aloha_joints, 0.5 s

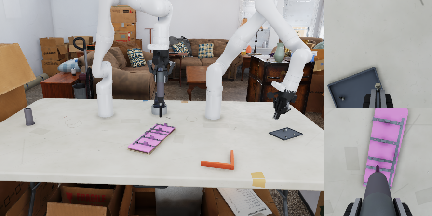R joints 42 22 -13 80 5 79 -67, 348 27 306, -1 -1 -100, -21 -98 1, 38. L joints -64 33 -14 105 6 55 125, 289 622 108, -9 -20 -98, -97 -19 13, 2. Camera 1581 92 585, -94 -4 -33, -5 100 0
[-1.121, 0.582, -0.253, 1.834, 0.103, 0.958, 2.187, 0.02, 0.735, 0.388, -0.231, 1.388, 0.085, 1.386, -1.175, 0.44]

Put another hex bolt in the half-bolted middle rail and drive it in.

[-1.023, 0.609, -0.367, 1.865, 0.004, 1.116, 2.171, 0.02, 0.736, 0.416, -0.246, 1.335, 0.093, 1.406, -1.109, 0.33]
